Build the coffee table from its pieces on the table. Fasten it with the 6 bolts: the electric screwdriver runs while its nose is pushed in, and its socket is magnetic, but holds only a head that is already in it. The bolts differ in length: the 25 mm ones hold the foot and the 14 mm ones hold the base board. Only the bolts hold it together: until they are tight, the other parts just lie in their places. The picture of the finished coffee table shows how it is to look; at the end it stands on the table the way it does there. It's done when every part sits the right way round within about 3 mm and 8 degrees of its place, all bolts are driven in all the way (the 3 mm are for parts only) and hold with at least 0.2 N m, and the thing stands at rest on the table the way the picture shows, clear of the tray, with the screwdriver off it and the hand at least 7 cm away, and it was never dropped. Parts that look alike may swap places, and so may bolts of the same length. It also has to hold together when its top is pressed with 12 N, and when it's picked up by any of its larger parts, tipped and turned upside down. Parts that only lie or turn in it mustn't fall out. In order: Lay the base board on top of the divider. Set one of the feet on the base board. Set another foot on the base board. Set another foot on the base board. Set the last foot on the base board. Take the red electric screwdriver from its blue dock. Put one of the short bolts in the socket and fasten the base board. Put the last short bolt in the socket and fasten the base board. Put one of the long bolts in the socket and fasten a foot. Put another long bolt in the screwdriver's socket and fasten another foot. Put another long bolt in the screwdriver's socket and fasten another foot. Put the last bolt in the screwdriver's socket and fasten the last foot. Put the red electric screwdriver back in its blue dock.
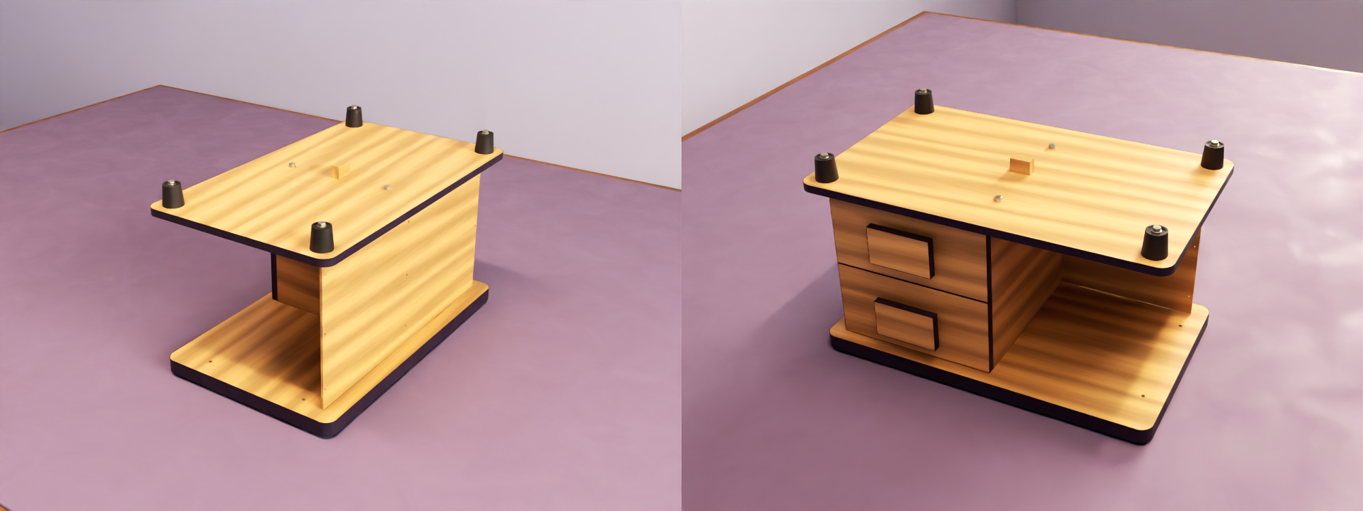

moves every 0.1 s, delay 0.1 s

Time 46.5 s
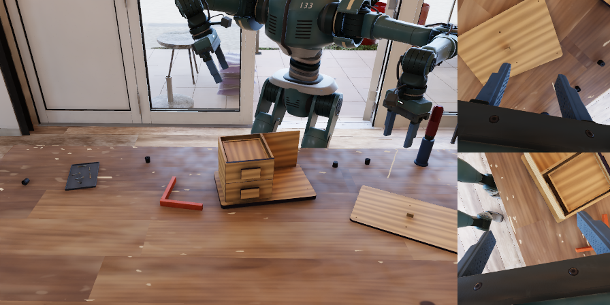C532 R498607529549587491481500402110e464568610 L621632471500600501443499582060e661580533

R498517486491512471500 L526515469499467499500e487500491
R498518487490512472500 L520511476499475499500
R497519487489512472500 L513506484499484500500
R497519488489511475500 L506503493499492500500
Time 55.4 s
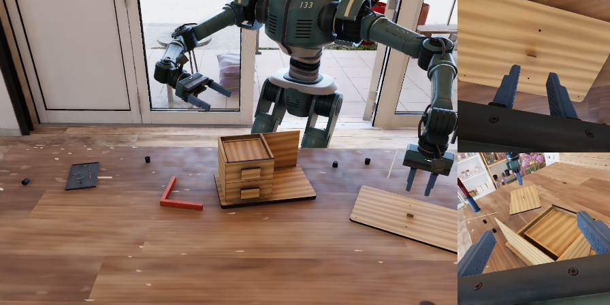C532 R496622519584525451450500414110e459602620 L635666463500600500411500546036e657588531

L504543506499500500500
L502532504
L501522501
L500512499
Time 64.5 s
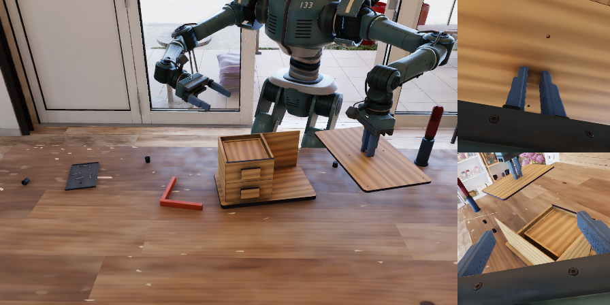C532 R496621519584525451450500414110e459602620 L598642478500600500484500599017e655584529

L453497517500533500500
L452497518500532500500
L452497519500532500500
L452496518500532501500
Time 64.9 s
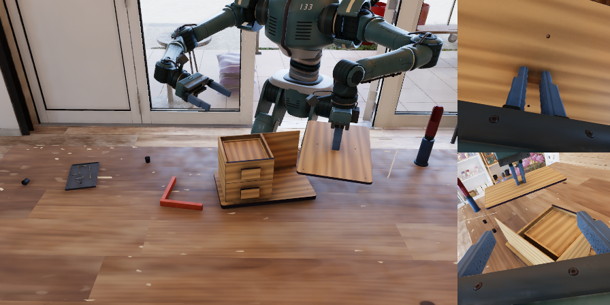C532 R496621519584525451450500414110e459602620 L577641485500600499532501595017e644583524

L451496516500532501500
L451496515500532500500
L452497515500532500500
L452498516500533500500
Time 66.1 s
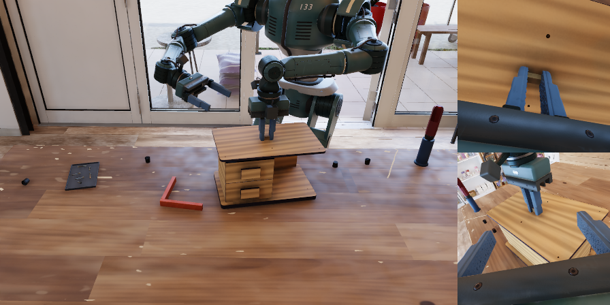C532 R496622519584525451450500414110e459602620 L531644500499600500598501517017e604586519

L501507500
hold
hold
hold
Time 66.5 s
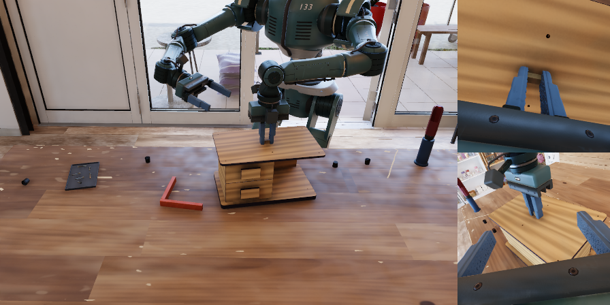C532 R496622519584525451450500414110e459602620 L532647500500600500599500517017e604588519

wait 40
L499500501
L499500503
L499500504
L499500503
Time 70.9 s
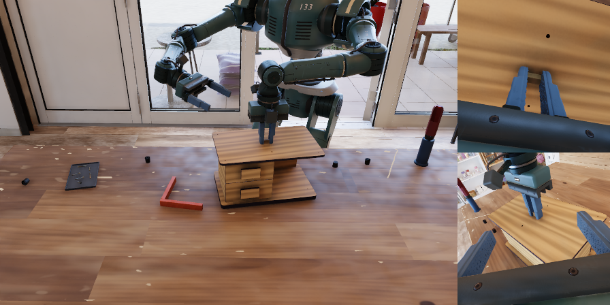C532 R496622519584525451450500414110e459602620 L531647501500600500599500517017e604588519

L499501501
L499502501
L499502500
L500499500
hold
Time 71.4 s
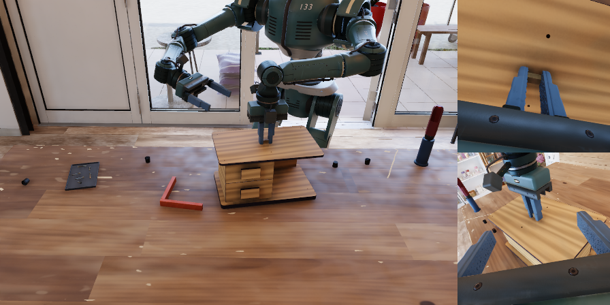C532 R496621519584525451450500414110e459602620 L531648501500600500599500517017e604588519

hold
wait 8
L499500500500500500519
hold
hold
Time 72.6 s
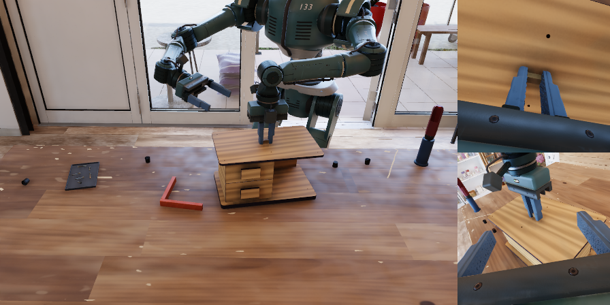C532 R496622519584525451450500414110e459602620 L531648501500600500599501517023e604588519

hold
hold
L501497500
L501493500
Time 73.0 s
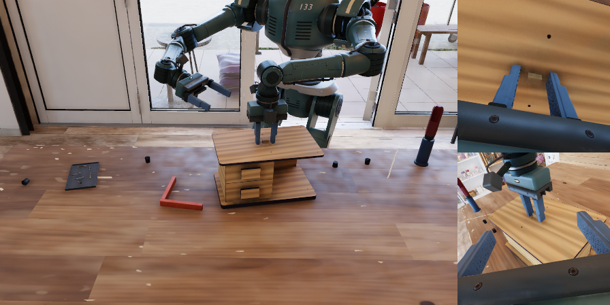C532 R496622519584525451450500414110e459602620 L531648501500600500599500517036e604588519

L501488500
L501486500
L501487500
L500491500
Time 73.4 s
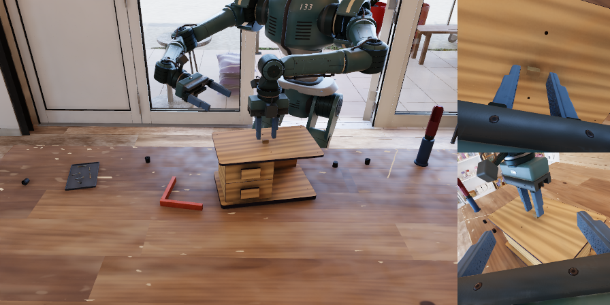C532 R496622519584525451450500414110e459602620 L531642501500600500599500517036e605586519

L500495500
hold
hold
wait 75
L499497501
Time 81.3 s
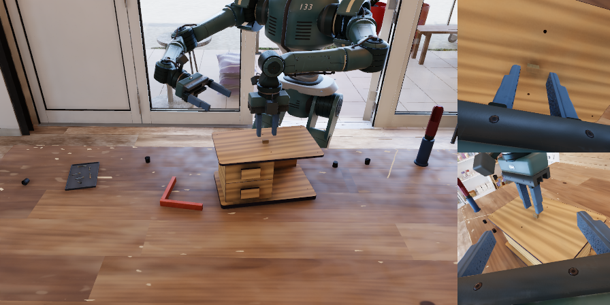C532 R496622519584525451450500414110e459602620 L531641501500600500599500517036e605585519

L498492501
L501482502
L507475504499500500496
L519475509499499500500
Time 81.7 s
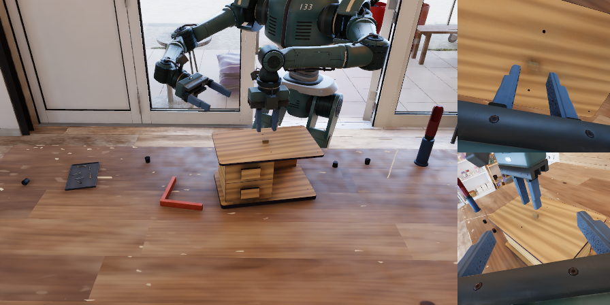C532 R496622519584525451450500414110e459602620 L531636502500600500599501517036e605583519

L532481514499498500500
L541490518499497500500
L544498520499496499500
L544505521499496499500
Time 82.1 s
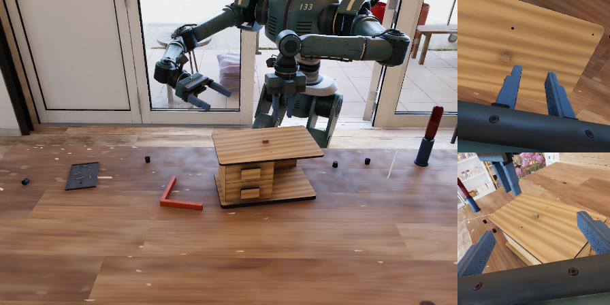C532 R496621519584525451450500414110e459603620 L545629508499600497598501520032e618580518

L543509521499496499500
L545509521500496499500
L548508521500496499500
L549507520499497500500
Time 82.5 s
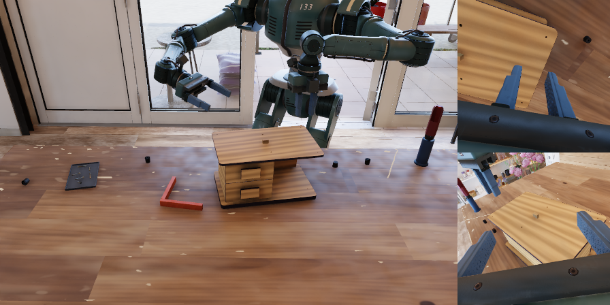C532 R496622519584525451450500414110e459603620 L564632517500600496597501526032e636581521

L548506519499497500500
L545509518499496499500
L540515516
L532525513500498499500
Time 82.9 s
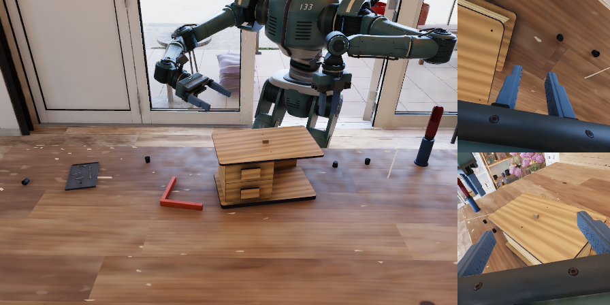C532 R496621519584525451450500414110e459603620 L583635525501600493595501531032e656582530

L523533509500498499500
L516541507500498499500
L512546506
L510545505500499500500
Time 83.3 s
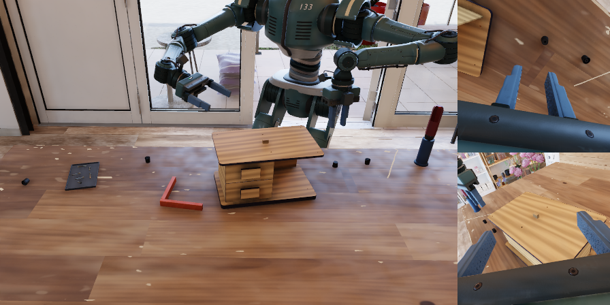C532 R496622519584525451450500414110e459602620 L593650529502600493594500533032e666585537

L508540504
L506529503
L504518503
L502508502
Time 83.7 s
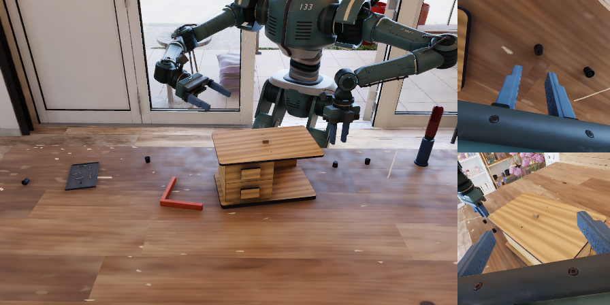C532 R496622519584525451450500414110e459602620 L596665531502600493594500534032e666588538

hold
L500500500
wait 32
L500501500502500501500
L501503501507500503500
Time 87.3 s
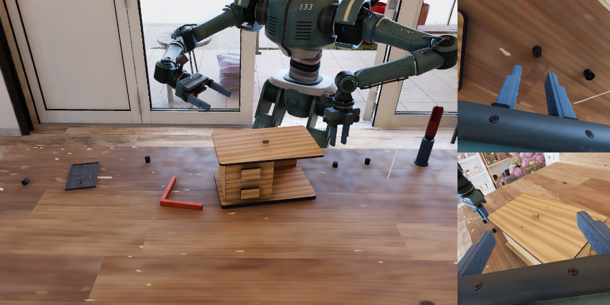C532 R496622519584525451450500414110e459602620 L596666531502600494594501533032e667588538

L502507501514500505500
L502511501521500507500
L501513501525500508500
L500513501527500509500e494502495
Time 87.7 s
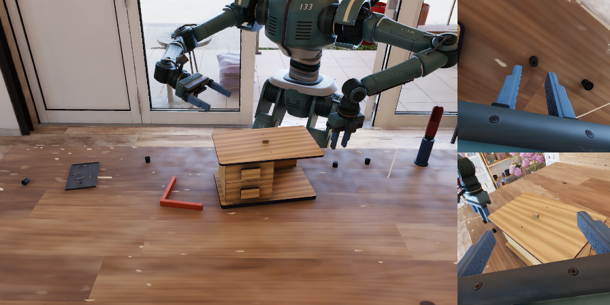C532 R496621519584525451450500414110e459602620 L597670532494598517594500534032e668588539

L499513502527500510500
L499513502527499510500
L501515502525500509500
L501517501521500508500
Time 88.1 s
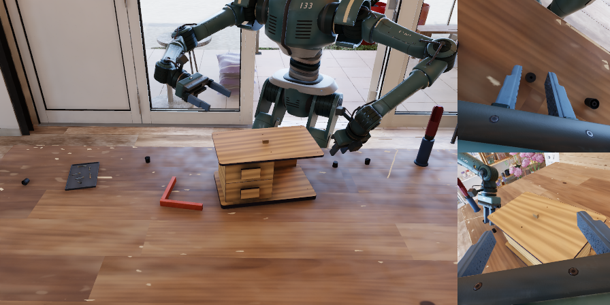C532 R496622519584525451449500414110e459602620 L597676532481583553594500534032e664591536

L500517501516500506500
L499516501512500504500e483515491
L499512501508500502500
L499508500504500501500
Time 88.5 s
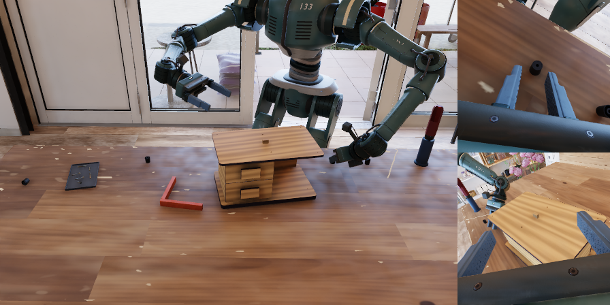C532 R496622519584525451450500414110e459602620 L597683533474567570594500534032e656599532

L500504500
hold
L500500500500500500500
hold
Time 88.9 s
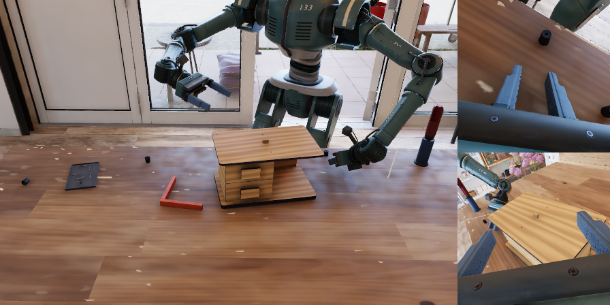C532 R496621519584525451450500414110e459603620 L597684533474565571594500534032e654601531

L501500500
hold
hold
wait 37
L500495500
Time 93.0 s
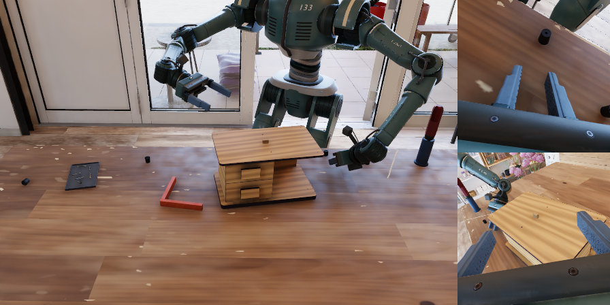C532 R496622519584525451450500414110e459603620 L597684533474565571594500534032e654601531

L501488500
L502476499499500500500
L503464499
L503456500498500499500
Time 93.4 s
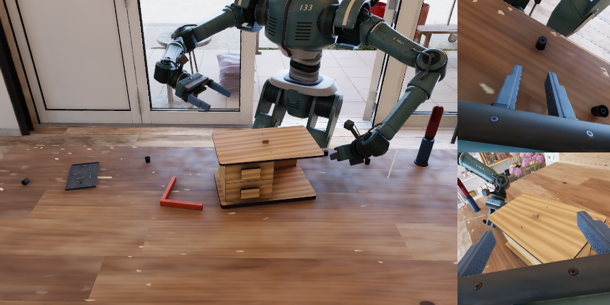C532 R496622519584525451450500414110e459603620 L597677532474566571594500534032e657598532

L502455502497500499500
L500454502496500499500
L498453500496500499500
L498453499496500498500
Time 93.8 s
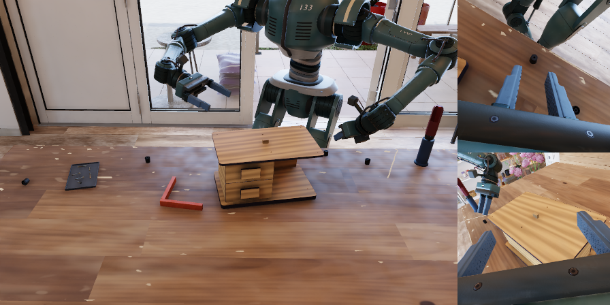C532 R496621519584525451450500414110e459603620 L598658533475570567594501535032e665590537

L498454500497500498500
L498454501497501499500
L499453501497501499500
L500458500497500499500
